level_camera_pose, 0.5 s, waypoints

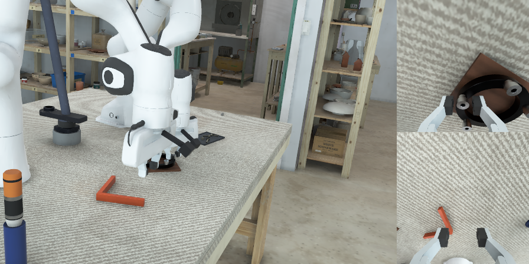R -85 377 921, 0 100 0, -36 0 -93, 40. L -41 492 1338, 0 100 0, -68 0 -74, 27. Camera 528, 3 29 96, 100 -9 0
R479594480500600500464500407040 L490623584500600500432500426027

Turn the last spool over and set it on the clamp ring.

R479594480500600500465500407040 L493611587500600500432500426032
